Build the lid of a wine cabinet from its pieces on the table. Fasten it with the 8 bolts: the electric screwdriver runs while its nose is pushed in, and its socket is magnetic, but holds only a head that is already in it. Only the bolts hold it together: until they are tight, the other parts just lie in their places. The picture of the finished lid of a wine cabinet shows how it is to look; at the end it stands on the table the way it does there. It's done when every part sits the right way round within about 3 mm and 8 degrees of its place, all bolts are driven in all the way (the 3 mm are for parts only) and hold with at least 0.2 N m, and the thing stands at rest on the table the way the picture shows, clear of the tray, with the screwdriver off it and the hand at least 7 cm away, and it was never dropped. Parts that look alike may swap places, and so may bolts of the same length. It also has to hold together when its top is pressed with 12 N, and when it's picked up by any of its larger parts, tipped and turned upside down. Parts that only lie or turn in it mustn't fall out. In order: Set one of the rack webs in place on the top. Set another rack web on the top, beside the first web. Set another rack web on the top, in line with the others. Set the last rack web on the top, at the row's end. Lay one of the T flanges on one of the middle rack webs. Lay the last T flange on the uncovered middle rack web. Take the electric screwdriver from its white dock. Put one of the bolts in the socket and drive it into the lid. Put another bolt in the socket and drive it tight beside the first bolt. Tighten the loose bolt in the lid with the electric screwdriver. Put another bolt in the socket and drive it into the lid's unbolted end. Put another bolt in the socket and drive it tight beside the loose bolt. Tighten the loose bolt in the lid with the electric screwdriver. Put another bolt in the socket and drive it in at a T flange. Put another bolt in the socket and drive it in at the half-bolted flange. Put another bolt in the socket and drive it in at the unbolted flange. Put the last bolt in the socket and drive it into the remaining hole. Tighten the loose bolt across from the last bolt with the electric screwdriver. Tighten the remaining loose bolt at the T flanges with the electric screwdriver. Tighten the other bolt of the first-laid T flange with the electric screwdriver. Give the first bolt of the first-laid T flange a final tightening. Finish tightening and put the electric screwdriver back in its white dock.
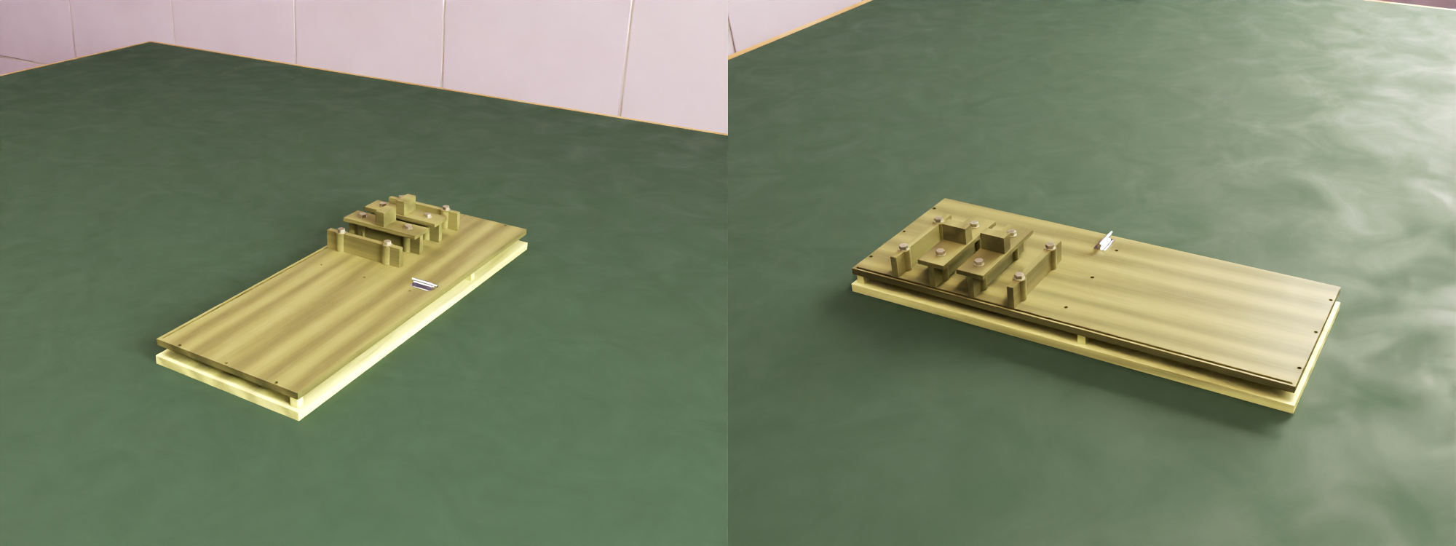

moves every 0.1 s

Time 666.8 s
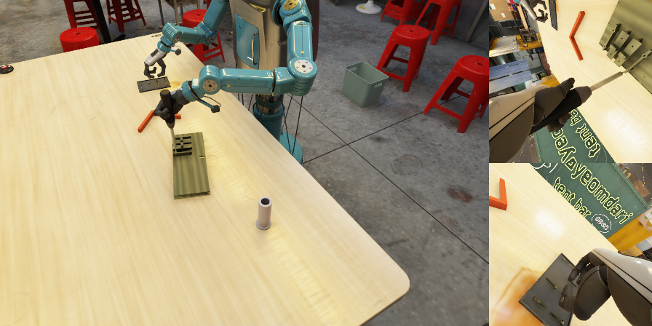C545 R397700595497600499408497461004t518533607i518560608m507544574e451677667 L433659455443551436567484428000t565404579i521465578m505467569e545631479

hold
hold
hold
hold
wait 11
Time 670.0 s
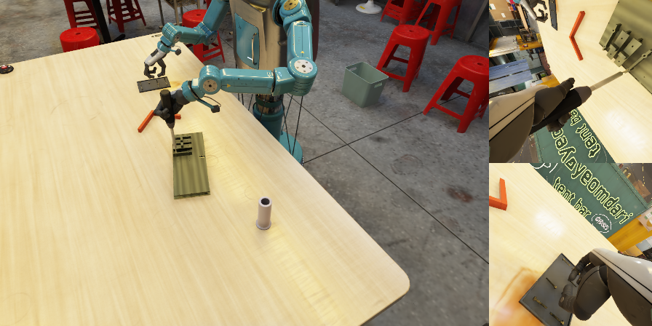C545 R397700595497600499408497461004t518533607i518560608m507544574e451677667 L433659455443551436567484428000t565404579i521465578m505467569e545631479

hold
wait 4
L501500500
hold
hold
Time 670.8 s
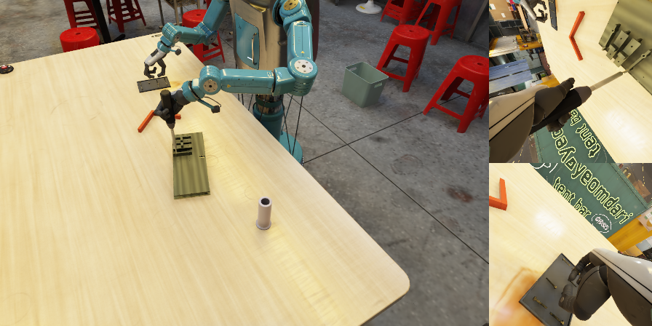C545 R397700595497600499408497461004t518533607i518560608m507544574e451677667 L433659455443551436567484427000t565404579i521465578m505467569e546631479

L500501500
hold
hold
hold
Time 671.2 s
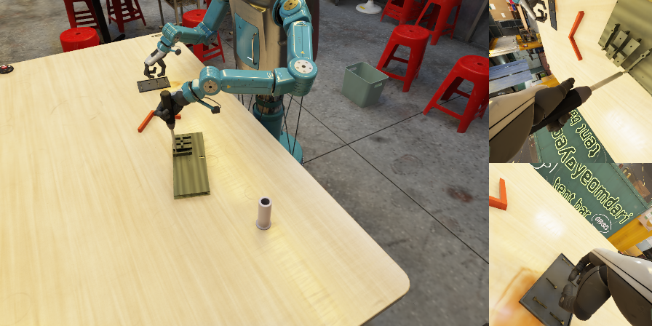C545 R397700595497600499408497461004t518533607i518560608m507544574e451677667 L433660455443551436567484428000t565404579i521465578m505467569e545631479

hold
hold
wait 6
L500501500
L501504500
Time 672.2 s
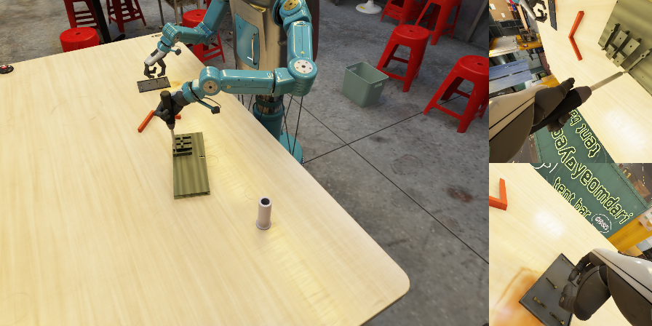C545 R397700595497600499408497461004t518533607i518560608m507544574e451677667 L433660455443551436567484428000t565404579i521465578m505467569e545631479

L501507500
L501507500
L500506501
L500504501
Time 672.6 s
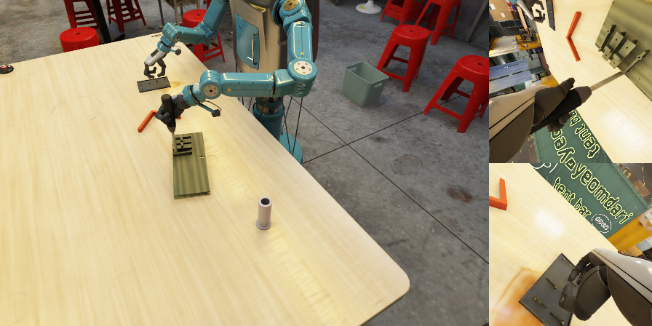C545 R397700595497600499408497461004t518533607i518560608m507544574e451677667 L433663455443551436567484427000t565404579i521465578m505467569e546632479

L500502500
L501501500
L501501501
hold
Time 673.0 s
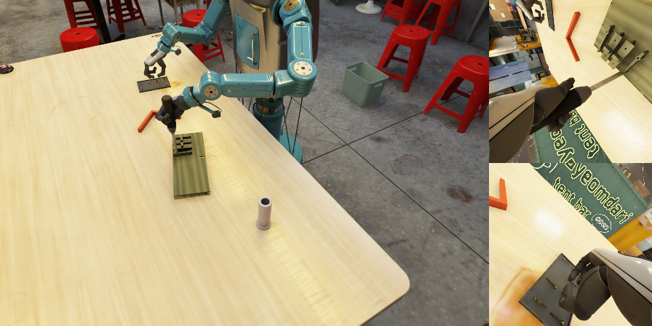C545 R397700595497600499408497461004t518533607i518560608m507544574e451677667 L433664455443551436567484427000t565404579i521465578m505467569e546632479

L500500500
L500501500
hold
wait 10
L500499500
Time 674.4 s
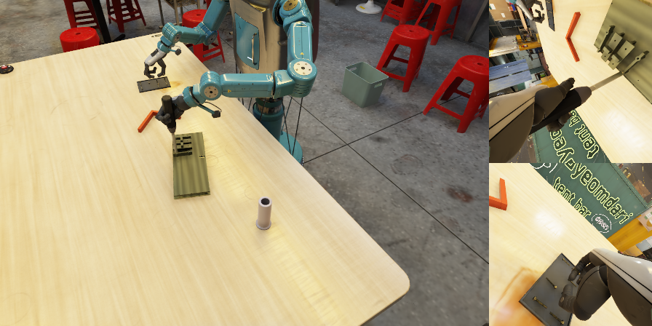C545 R397700595497600499408497461004t518533607i518560608m507544574e451677667 L433664455443551436567484427000t565404579i521465578m504467569e546632479

L500497500
hold
hold
hold
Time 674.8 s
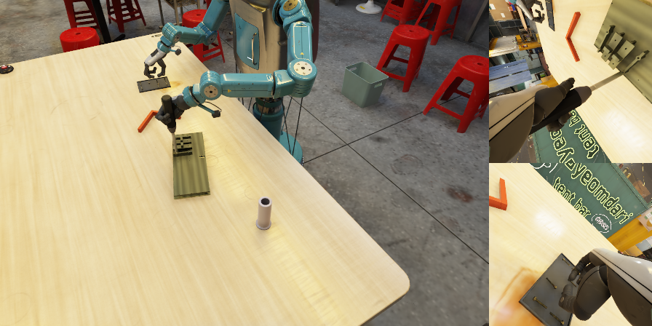C545 R397700595497600499408497461004t518533607i518560608m507544574e451677667 L433664455443551436567484427000t565404579i521465578m504467569e546632479

L500499500
L500500500
L500501501
L500501501
hold
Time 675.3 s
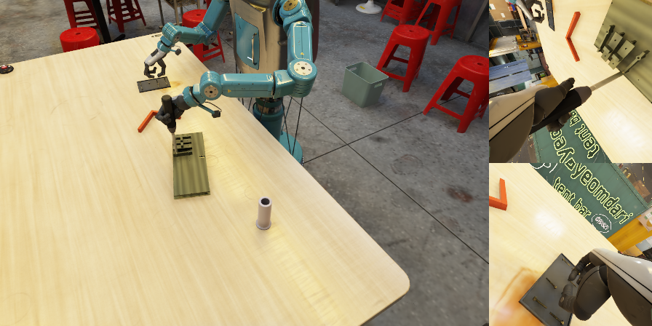C545 R397700595497600499408497461004t518533607i518560608m507544574e451677667 L433664455443551436567484427000t565404579i521465578m504467569e546632479

hold
hold
L500501500
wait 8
L500499500
L500497500
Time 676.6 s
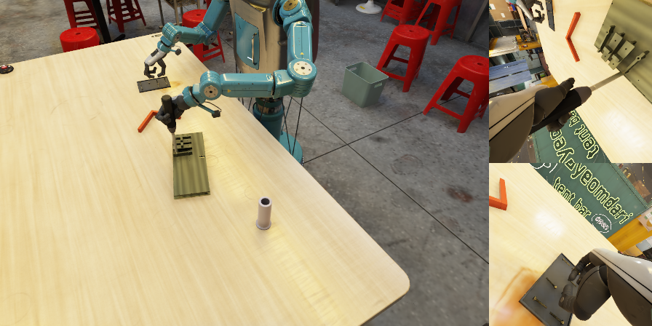C545 R397700595497600499408497461004t518533607i518560608m507544574e451677667 L433664455443552436567484427000t565404579i521465578m504467569e545632479

hold
hold
L500498500
L500500500
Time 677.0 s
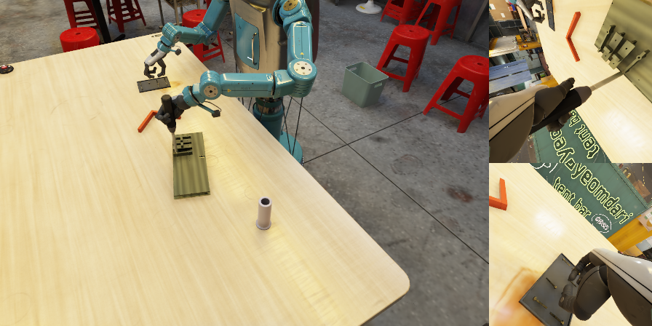C545 R397700595497600499408497461004t518533607i518560608m507544574e451677667 L433664455443551436567484427000t565404579i521465578m504467569e546632479

hold
L500500500
L500500500
L500501500
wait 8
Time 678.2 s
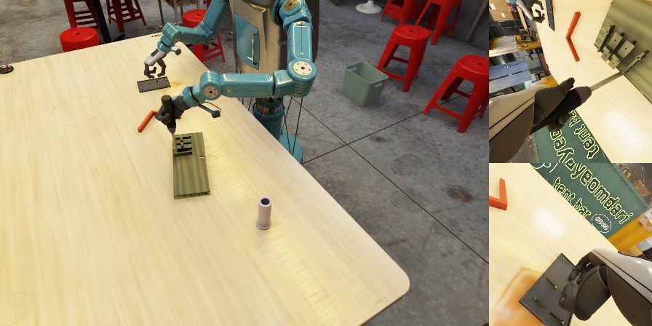C545 R397700595497600499408497461004t518533607i518560608m507544574e451677667 L433664455443551436567484427000t565404579i521465578m504467569e545632479

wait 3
L501499500
L501497501
hold
hold
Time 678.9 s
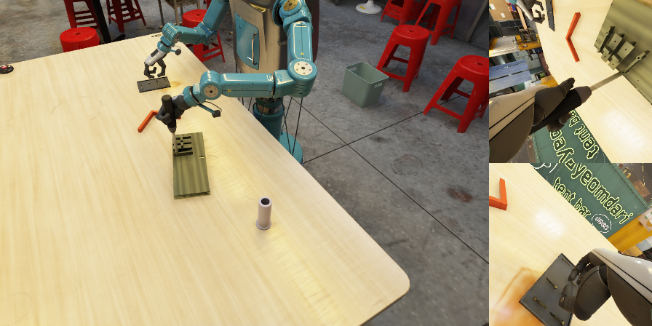C545 R397700595497600499408497461004t518533607i518560608m507544574e451677667 L434664455443551436567484427000t566404579i521465578m504467569e546632479

L499499500
L499500500
hold
L500500501
hold
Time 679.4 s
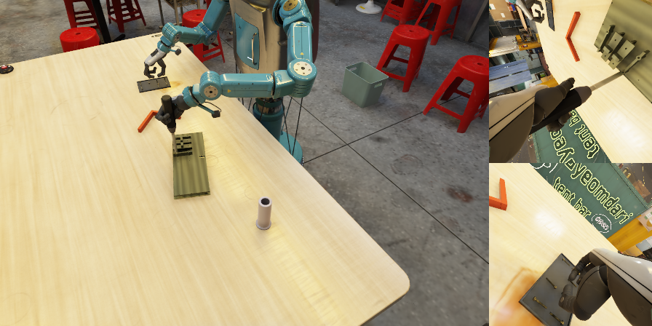C545 R397700595497600499408497461004t518533607i518560608m507544574e451677667 L433664455443551436567484428000t566404579i521465578m504467569e546632479

L500500500
hold
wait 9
L500501501
L500502500
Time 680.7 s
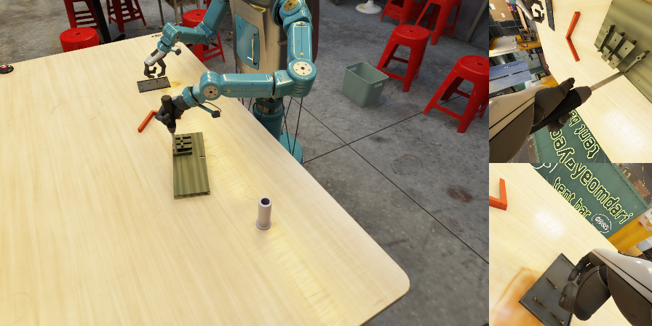C545 R397700595497600499408497461004t518533607i518560608m507544574e451677667 L433664455443551436567484427000t566404579i521465578m504467569e545632479

L500503500
L500505500
L500506500
L500506500
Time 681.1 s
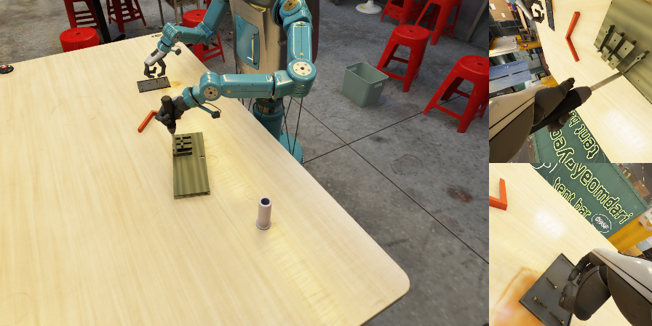C545 R397700595497600499408497461004t518533607i518560608m507544574e451677667 L433665455443551436567484427000t565404579i521465578m504467569e545633479

L500506500
L500506500
Li501500492
hold
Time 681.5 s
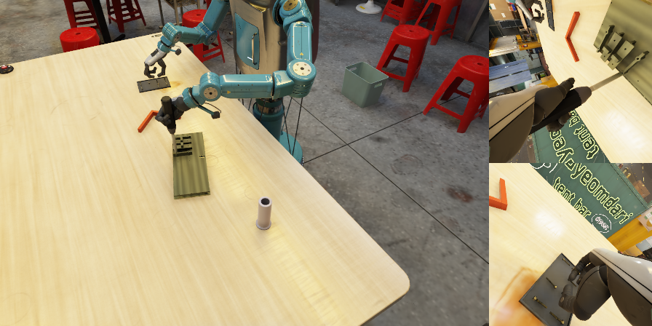C545 R397700595497600499408497461004t518533607i518560608m507544574e451677667 L433665455443552436567484427000t565404579i521465578m504467569e545633480

hold
hold
Li500500492
hold
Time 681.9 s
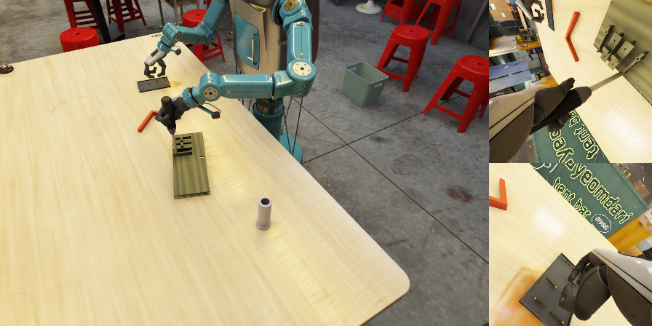C545 R397700595497600499408497461004t518533607i518560608m507544574e451677667 L433665455443552436567484427000t565404579i521465577m504467569e545633480

hold
hold
hold
hold
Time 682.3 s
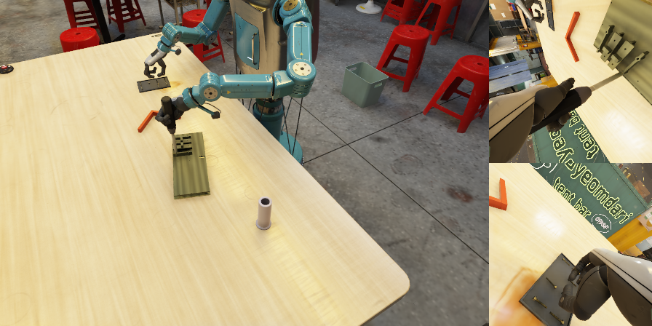C545 R397700595497600499408497461004t518533607i518560608m507544574e451677667 L433665455443552436567484427000t565404579i521465577m504467569e545633480

hold
hold
hold
hold
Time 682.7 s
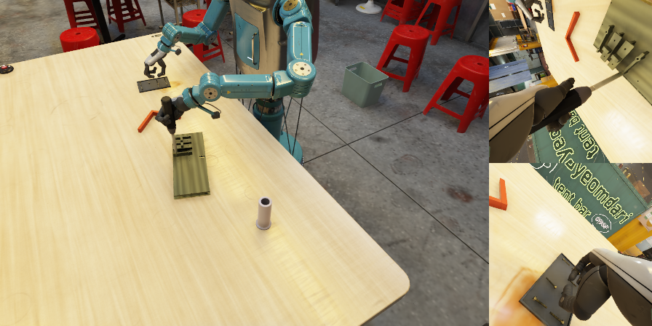C545 R397700595497600499408497461004t518533607i518560608m507544574e451677667 L433665455443552436567484427000t565404579i521465577m504467569e545633480

hold
hold
hold
hold
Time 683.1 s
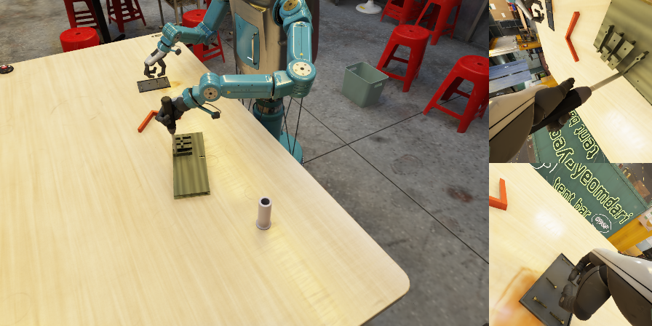C545 R397700595497600499408497461004t518533607i518560608m507544574e451677667 L433665455443552436567484427000t565404579i521465577m504467569e545633480

hold
hold
hold
hold
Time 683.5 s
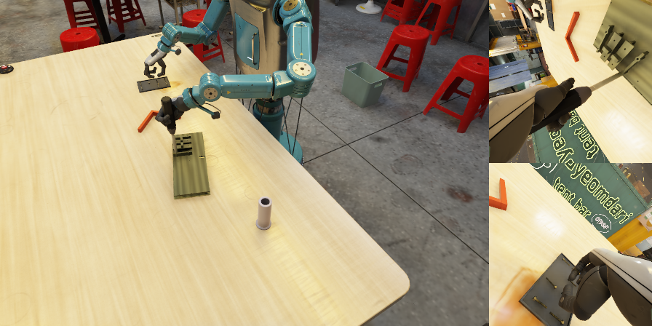C545 R397700595497600499408497461004t518533607i518560608m507544574e451677667 L433665455443552436567484427000t565404579i521465577m504467569e545633480

hold
hold
hold
hold
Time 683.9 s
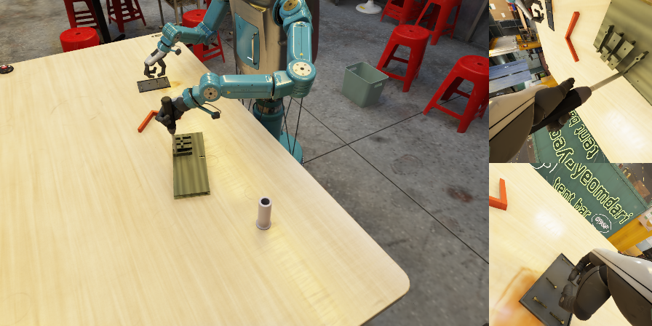C545 R397700595497600499408497461004t518533607i518560608m507544574e451677667 L433665455443552436567484427000t565404579i521465577m504467569e545633480

hold
hold
hold
hold
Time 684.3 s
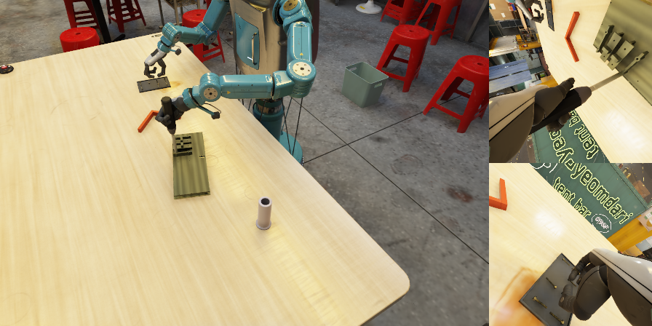C545 R397700595497600499408497461004t518533607i518560608m507544574e451677667 L433665455443552436567484427000t565404579i521465577m504467569e545633480

hold
hold
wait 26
R502504496 L500502500
R504509491 L500501500
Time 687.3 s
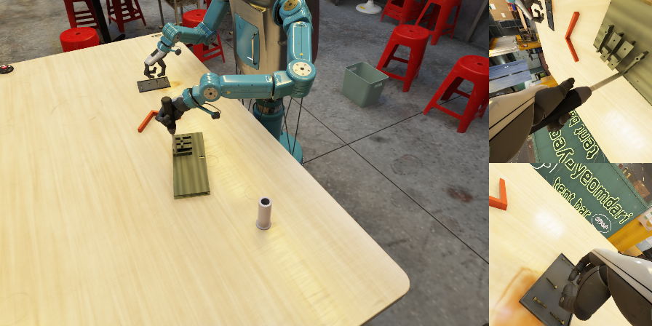C545 R397701595497600499408497461004t518533607i518560608m507544574e452677667 L433665455443552436567484427000t565404579i521465577m504467569e545633480

R505514490 L500500500
R504517492e504502498 L500500501499500500500
R502516496 L498500508494501498500
R501512498 L495499517488501495500
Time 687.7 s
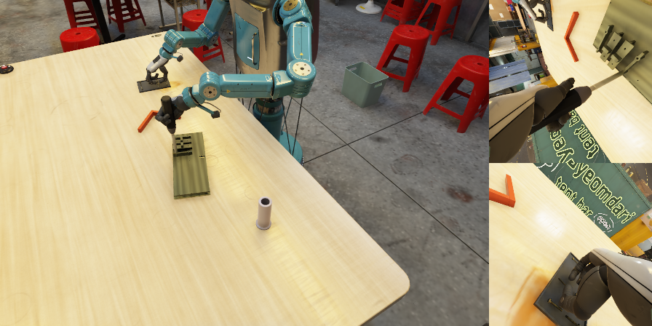C545 R399707591497600499408497461004t518533607i518560608m507544574e453678665 L433665456443550435566481428000t565404578i521465577m504467569e545633480

R500507500 L493499521484500494500
L492500522483500494500
L492501521483500494500
L493501521484500494500
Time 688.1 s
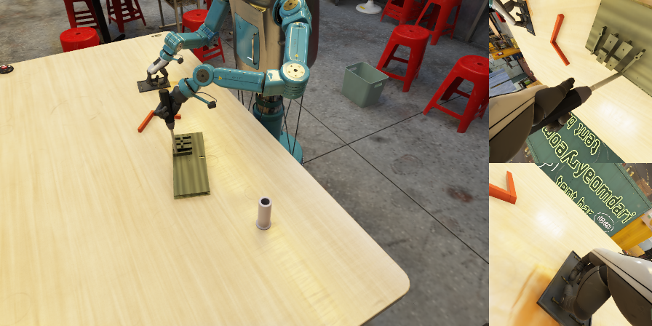C545 R399709591497600499408497461004t518533607i518560608m507544574e454679666 L430664464447538425563459434000t565404578i521465577m504467569e540635481

L493502520484499494500
L493503519485500495500
L494501516488500496500
L496499512492500497500
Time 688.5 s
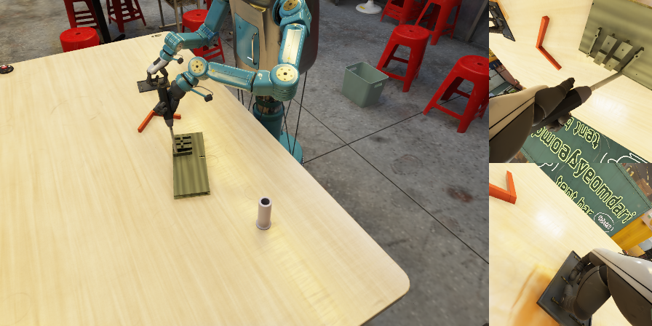C545 R399709591497600499408497461004t518533607i518560608m507544574e454679666 L427665472449525418560442445000t566404578i521465577m504467569e533638483

L497496508496500498500e493498501
L499494505
L499491504
L499489505
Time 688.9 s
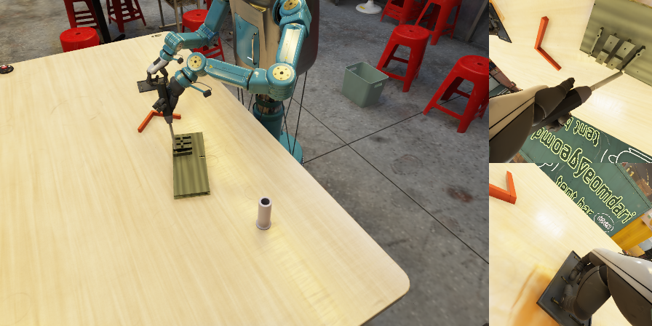C545 R399709591497600499408497461004t518533607i518560608m507544574e454678666 L426663474450523417559439447000t566404578i521465577m504467569e531638483

L499491504
L499495502
hold
hold
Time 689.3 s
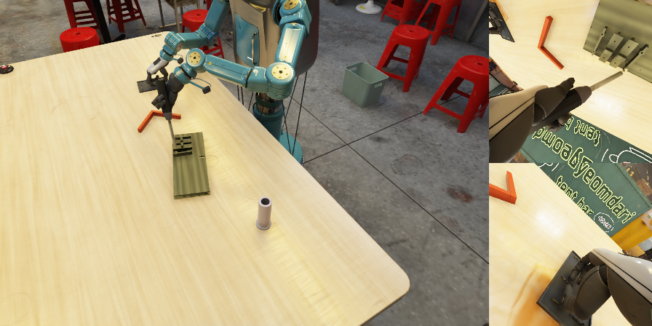C545 R399709591497600499408497461004t518533607i518560608m507544574e454678666 L426660475450523417559439447000t566404578i521465577m504467569e530637483

hold
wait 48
R500501500
hold
R501502500
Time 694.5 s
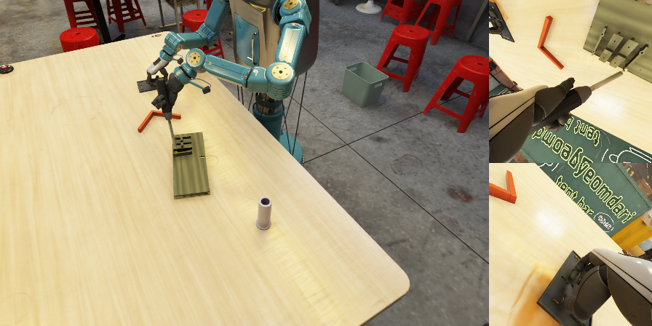C545 R398709591497600499408497461004t518533607i518560608m507544574e454678666 L426661475449523417559439447000t566404578i521465577m504467569e530637483

Rt500504500i500495500
R500501500
R500502500i500495500
Rt500502500i501495500
